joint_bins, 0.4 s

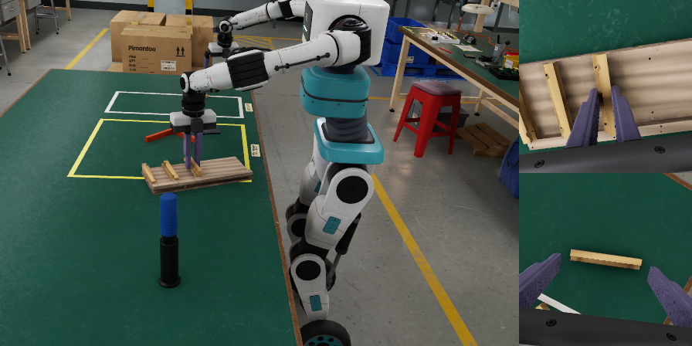R joints 74 72 -100 53 -91 57 51, 443 -705 59, 11 -23 -97, -91 -42 0, 128. L joints 81 34 -107 93 -99 69 -4, 465 161 40, 0 -1 -100, -91 -42 0, 18. Torso joints 392. Base. Camera 314 1519 724, -4 -89 -46, -100 0 7

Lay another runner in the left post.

128 128 128 128 128 128 128 255 126 128 127 126 126 126 128 0 128 128 128 128
